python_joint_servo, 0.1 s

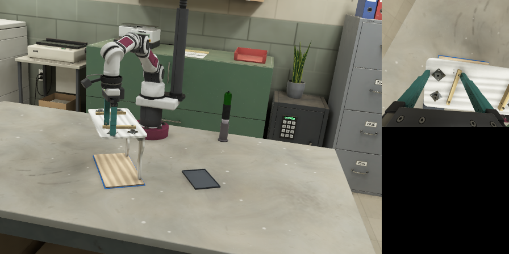R joints -1 53 43 -31 101 -155, 540 6 205, 0 -1 -100, -83 -56 0, 79. Camera 1778 473 669, -94 -15 -32, -19 98 9
arm.servo_j([-0.011, 0.925, 0.750, -0.544, 1.762, -2.702])
arm.gripper.move(0.079)

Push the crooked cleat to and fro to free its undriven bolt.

arm.gripper.move(0.062)
